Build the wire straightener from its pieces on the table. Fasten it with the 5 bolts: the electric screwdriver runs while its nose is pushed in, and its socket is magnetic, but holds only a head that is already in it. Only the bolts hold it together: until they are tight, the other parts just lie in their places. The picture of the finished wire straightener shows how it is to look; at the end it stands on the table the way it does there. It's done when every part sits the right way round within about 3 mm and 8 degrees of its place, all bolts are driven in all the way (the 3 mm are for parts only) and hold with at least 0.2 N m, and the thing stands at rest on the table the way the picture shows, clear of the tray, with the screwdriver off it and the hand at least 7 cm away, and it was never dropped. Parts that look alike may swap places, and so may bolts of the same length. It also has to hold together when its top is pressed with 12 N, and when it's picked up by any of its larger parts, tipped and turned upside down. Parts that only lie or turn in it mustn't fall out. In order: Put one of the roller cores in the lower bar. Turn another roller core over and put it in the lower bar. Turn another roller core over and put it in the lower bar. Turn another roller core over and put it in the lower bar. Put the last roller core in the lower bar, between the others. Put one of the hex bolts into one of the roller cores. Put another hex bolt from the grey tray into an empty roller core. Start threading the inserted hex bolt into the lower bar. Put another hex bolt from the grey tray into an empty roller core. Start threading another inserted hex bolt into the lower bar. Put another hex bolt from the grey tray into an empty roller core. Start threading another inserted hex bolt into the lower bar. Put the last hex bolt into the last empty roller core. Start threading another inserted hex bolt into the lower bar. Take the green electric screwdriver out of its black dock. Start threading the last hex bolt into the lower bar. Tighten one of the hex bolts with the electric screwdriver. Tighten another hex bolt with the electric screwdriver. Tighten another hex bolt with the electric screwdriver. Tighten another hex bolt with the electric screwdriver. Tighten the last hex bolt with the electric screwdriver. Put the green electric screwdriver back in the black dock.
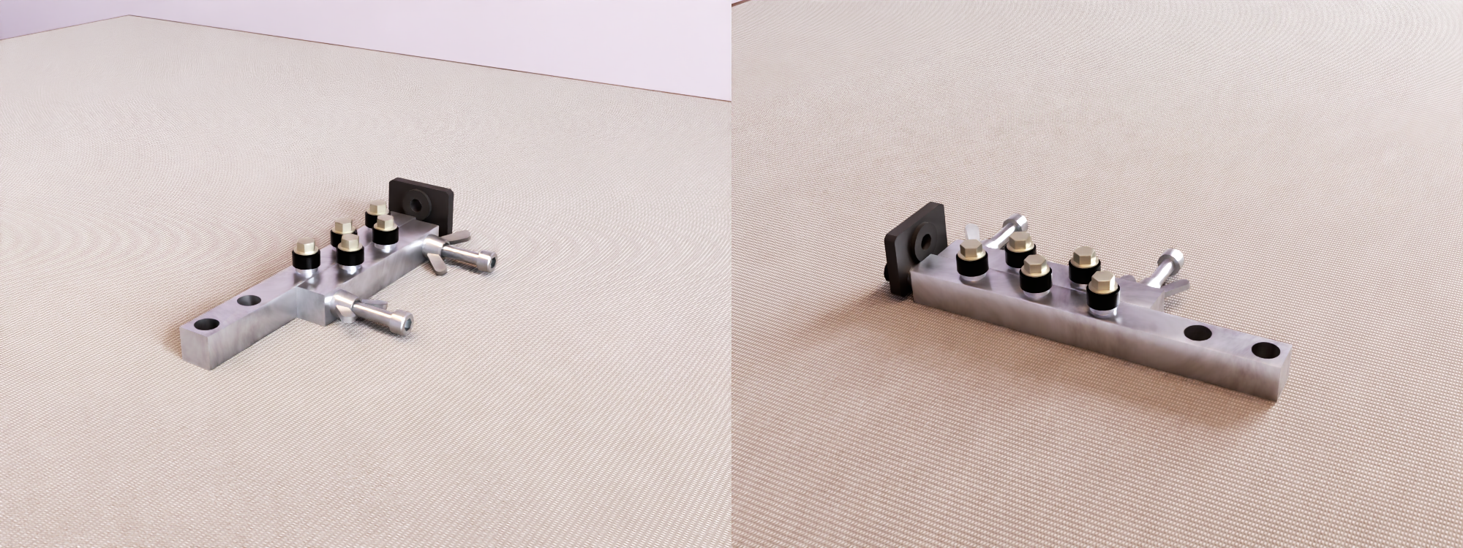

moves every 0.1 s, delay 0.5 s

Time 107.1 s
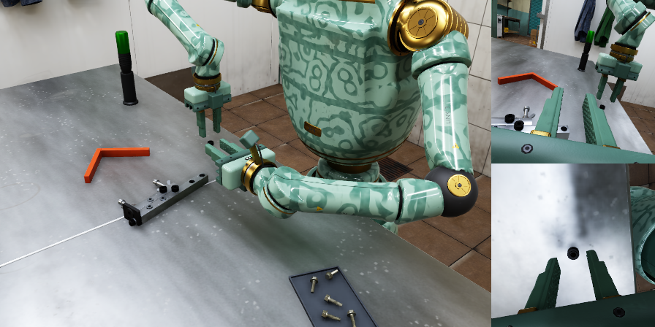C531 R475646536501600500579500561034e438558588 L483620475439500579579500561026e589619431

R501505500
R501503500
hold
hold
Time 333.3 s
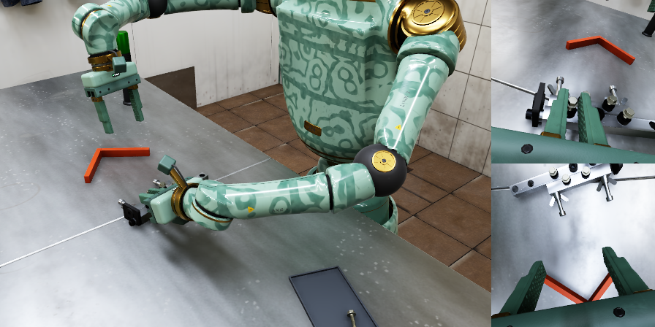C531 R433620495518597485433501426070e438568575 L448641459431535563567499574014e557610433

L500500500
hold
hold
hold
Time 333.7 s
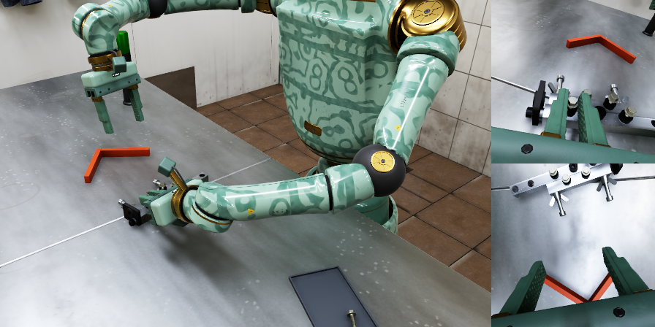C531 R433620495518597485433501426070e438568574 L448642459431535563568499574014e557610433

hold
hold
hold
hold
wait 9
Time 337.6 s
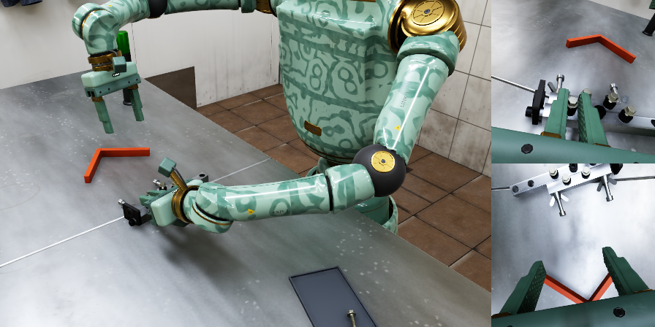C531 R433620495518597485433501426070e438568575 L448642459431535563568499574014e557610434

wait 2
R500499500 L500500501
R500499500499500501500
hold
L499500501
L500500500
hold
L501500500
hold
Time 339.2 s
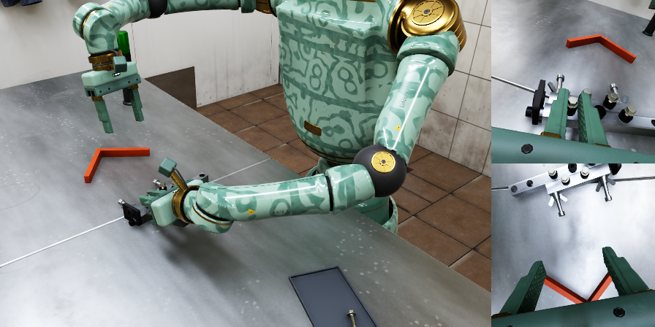C531 R433620495518597484433500426070e438568575 L448642459431535563567499574014e557610433

hold
hold
R501500500500497500500 L501497500
R502500498500492500500 L501494499
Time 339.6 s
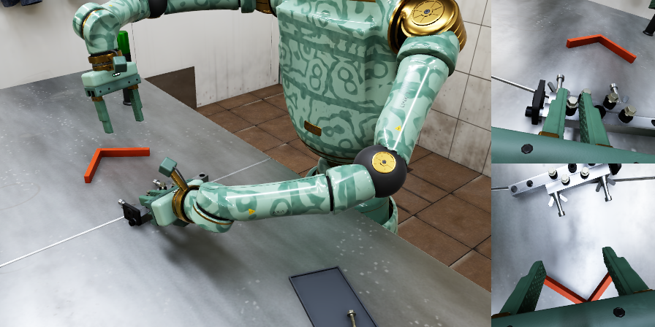C531 R433620495518597484433500426070e438568575 L448642459431535564568500574028e557610434

R503501495501483501500 L503490497
R504503492501472502500 L505486495
R506505489501463502500 L510483491499501499500
R508505487501456502500 L516483487497503497500e512482481
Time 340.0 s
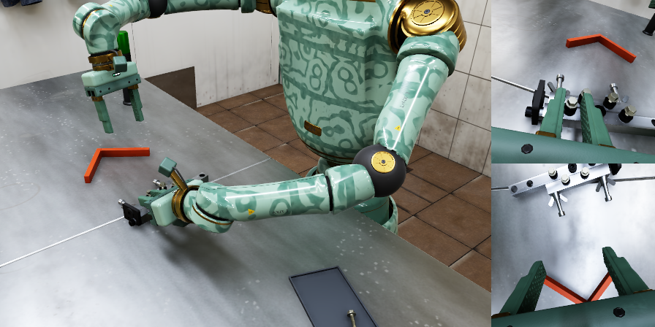C531 R433620495518597484434500425070e438568575 L448642459431535563568499574020e557610433

R508505486500452503500 L525486481494505494500
R507505485499450503500 L533489476490508491500
R507506485499451503500 L541492472487510488500
R506506485499451504500 L545494469486512487500
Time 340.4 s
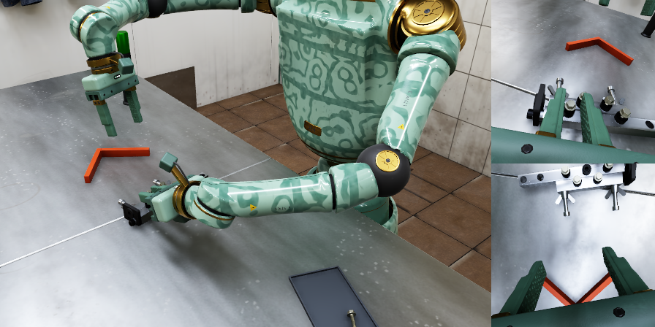C531 R434621492521598493468500405070e440566566 L451637457432536563568499573020e560608430

R507506485498450503500 L547496468485512487500
R507506485497450502500 L548497467483512488500
R507506485497451502500 L547498466482513488500
R507505486497451502492 L546498465482513489500
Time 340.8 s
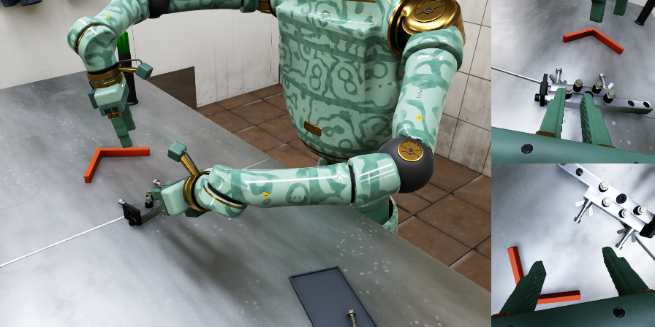C531 R437624487519598505530500405070e444562552 L461632449441549564574500568020e567597420

R508505486497450501500 L546500466482513489500
R508505485497450500489 L547502467482512490505
R507505485497451499500 L546504468481512491500
R507504485497451499496 L546506467481512492505
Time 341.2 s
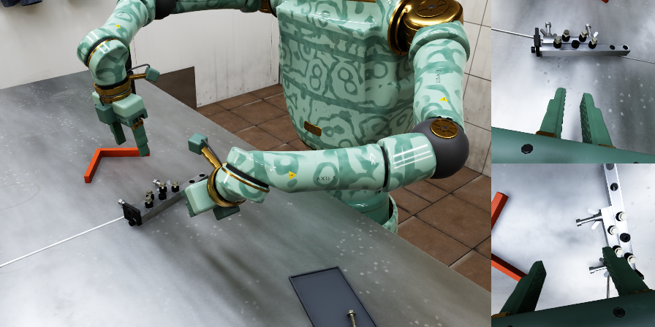C531 R439627480508599512586499450070e449561542 L481631435462572558584500555020e575585414

R507505485497451499500 L546508467481512493500
R507505485497451498492 L546508467480512494500
R507505485498450497500 L546509467480512494500
R507506486498450497496 L545509467480512495505
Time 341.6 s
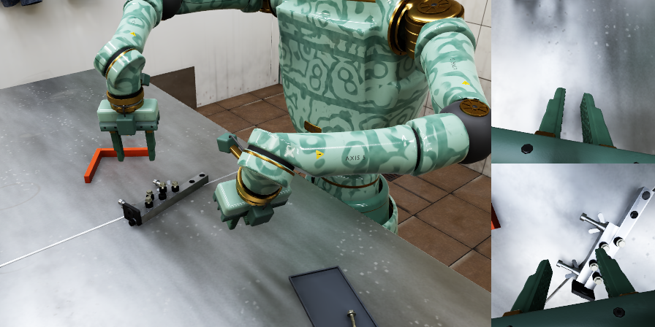C531 R442629473499599510598499522054e453560538 L501631420482590541592500539025e583578411

R507507486499452497500 L543510469481512496500
R507507486499454498496 L539510472483510498500
R506507488499461498500 L531512479487508499500
R504507491500469498500 L520514486491505499500
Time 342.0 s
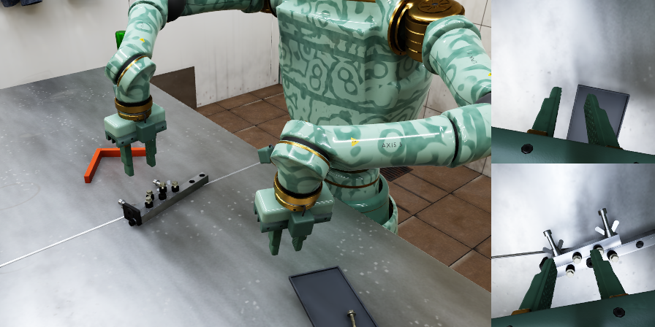C531 R445632467497600504558499582042e455561534 L521635406496599515597501523030e596575410

R503507495500480499500 L510513493494503499500
R501506498500490500500 L504510498
R501504499500496500500 L501506501
hold
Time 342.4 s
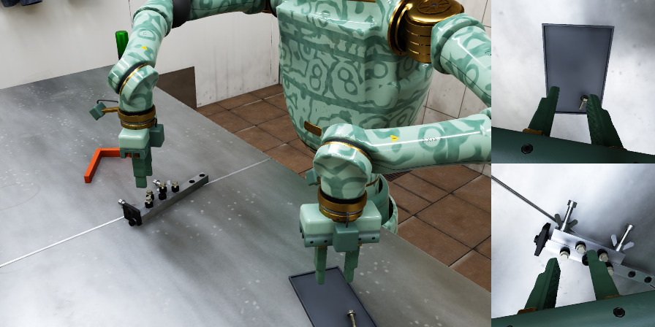C531 R448635460499600501491499600034e459564530 L538639393501599489600500507035e609575412

hold
R500499501
hold
hold
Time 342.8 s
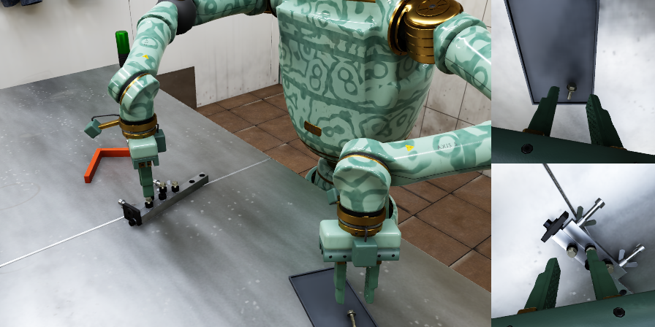C531 R449638458501600501466499594034e461566527 L542645391501598482600499503035e611576413

hold
hold
hold
hold
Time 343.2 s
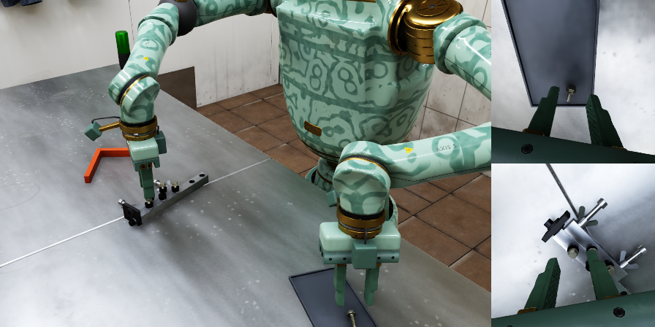C531 R449638458501600501465499594034e461566527 L542645391501598482600499503035e611576413

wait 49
R500500500500501500496 L500500500
R500502500500505500500 L500502500
R501504500499510500484 L500505500500499500486
R501507500499514500500 L500509500
R501508500500514500500 L500511500
R501507500500509500500 L500511499
R501505501 L500509500
R500503501 L500505500
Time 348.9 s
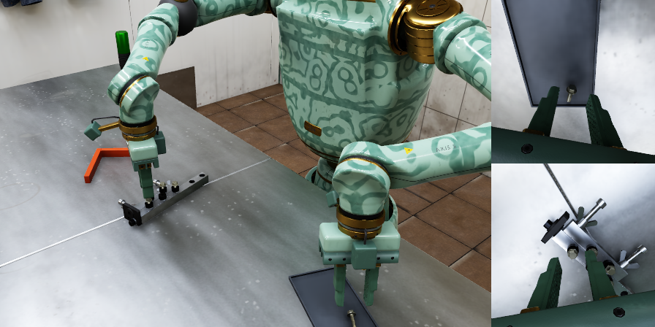C531 R449639458501600501470499596016e461567527 L542646391501598482600499503035e611576413

R500501501 L500502500
L500501501
hold
hold
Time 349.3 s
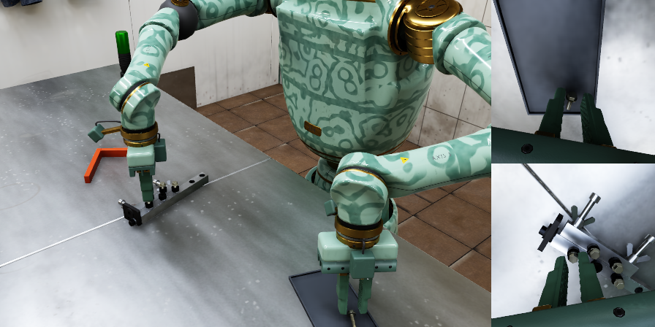C531 R450642458501600500486500599015e462569527 L542651390501598482600499504021e610578413

L500499500500500501488
hold
hold
hold
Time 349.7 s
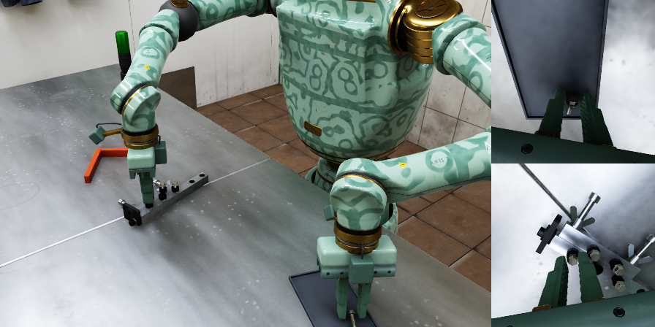C531 R450643458501600500486500599015e462569527 L542652390501598482600499504021e610578413

hold
L501499501500500500494
hold
hold
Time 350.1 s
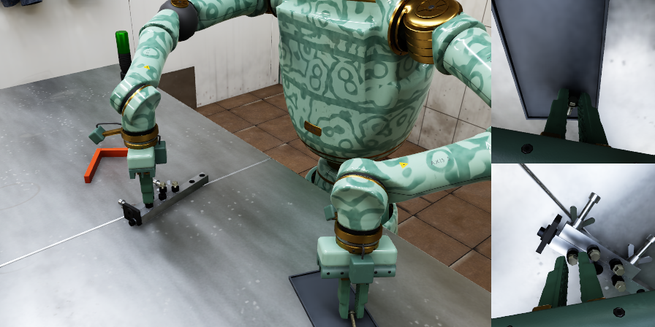C531 R449643458501600500486500599015e462569527 L542652390501598482600500504014e610578413

L500500500
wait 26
R500500501500500500495
R500500501500501500500
R500500501500500500497
R500501500500497500500
R500501500500487501500
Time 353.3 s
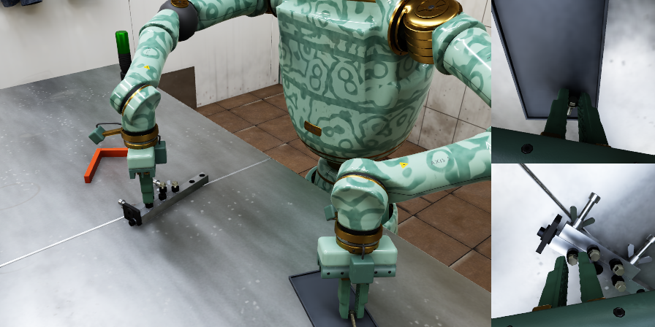C531 R450643458501600500486500599015e462569527 L542652390501598482600500504014e610578413

R500502500500472501500
R500502500500461500500
R500503500500458500500
R500503500500469500497
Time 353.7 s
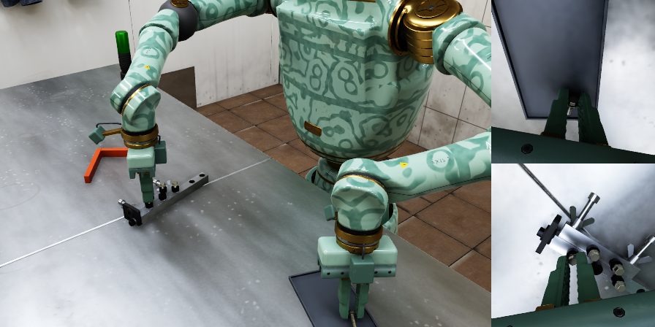C531 R449643458501600500485500599010e462569527 L542652390501598482600500504014e610578413

R500503500500490500500
R500504500500515500500
R501504500500537500500
R501504500500549500500
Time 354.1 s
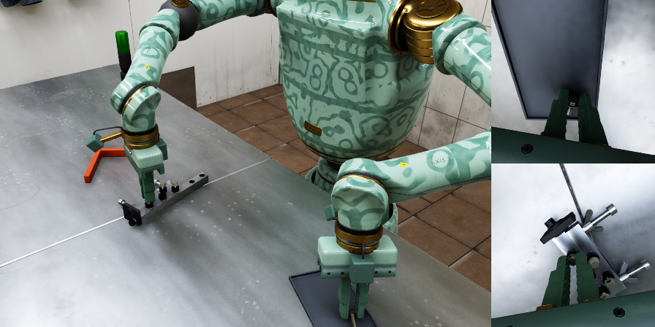C531 R450643458501600500435500576010e462569527 L542652390501598482600500504014e610578413

R500503500500553500500
R500503501500554500500
R500503501500555500500
R499503501500555500500e500508501
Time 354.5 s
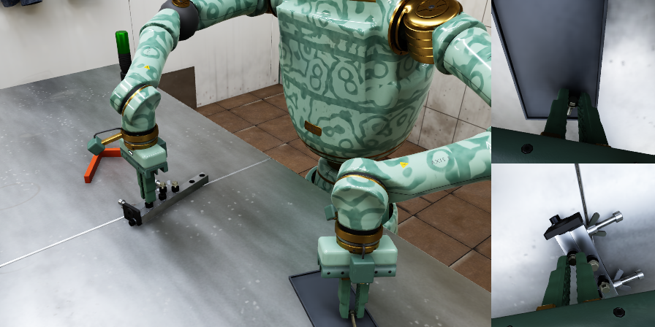C531 R450643458501600500452500588009e462569527 L542652390501598482600500504014e610578413

R499503501500555500500
R500503501500554500500
R500503501500554500500
R500503501500555500500
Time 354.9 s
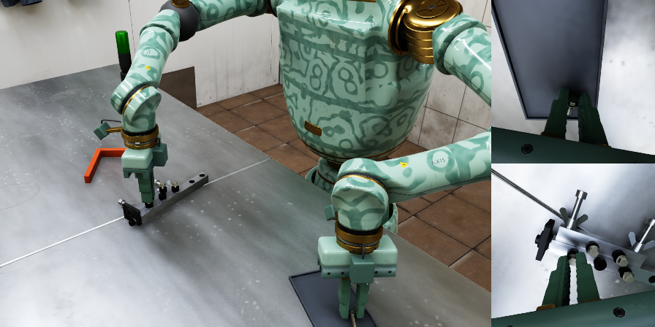C531 R449643458501600500529500596009e462570527 L542652390501598482600500504014e610578413

R500503501500555500500
R500503501500554500500
R501503501500555500500
R501503501500555500500
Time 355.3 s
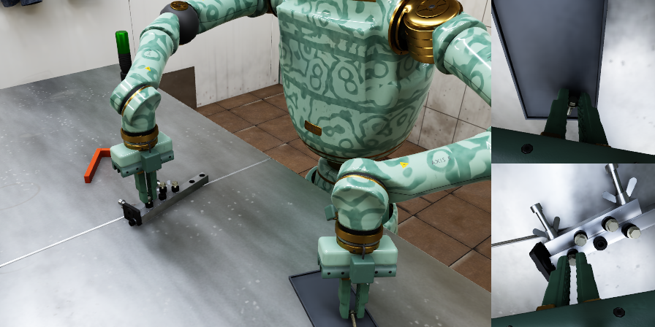C531 R449643458500600500589500546009e462571527 L542652390501598482600500504014e610578413

R501503501500554499500
R501503501500554499500
R501503500501554500500
R501503500501554500500
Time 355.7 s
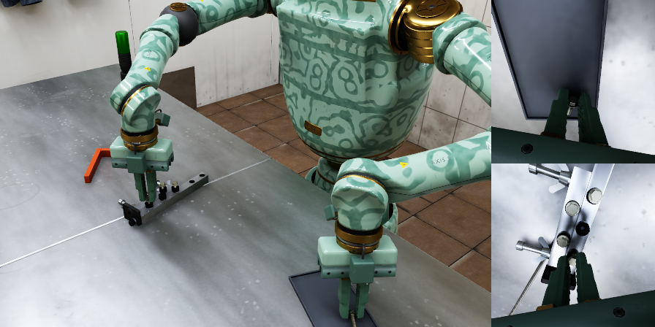C531 R449643458500600500595500467009e462572528 L542652390501598482600500504014e610578413

R501503501500555500500
R501503501499555499500 L500498500
R502503501500554499500 L500495500
R502503500500554500500 L499491501
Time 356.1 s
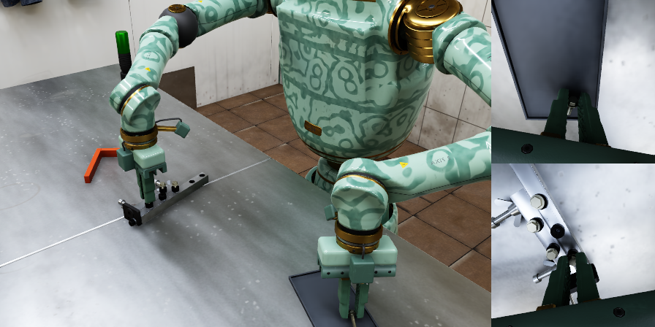C531 R449643458500600501533501406009e462574528 L542652390501598482600500504014e610578413

R502503500500554500500 L499486501501499500500
R501503500500555499500 L495482504503498500500
R501502500500555499500 L487480510506496500500
R501502500500554500500 L478481518510494500500
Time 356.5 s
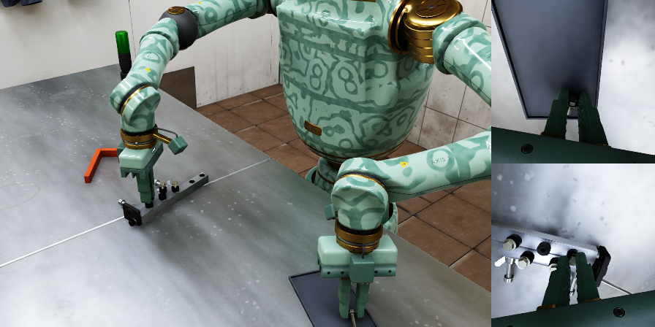C531 R449643458500600500464500407009e461575528 L542651390501598482600500504014e610578413

R501501500499554500500e500509502 L470483526514492501500
R501501500499551499500 L464485532516490502500
R501501499499543499500 L461486534517489503500
R501501499500530500500 L459487535518488504500
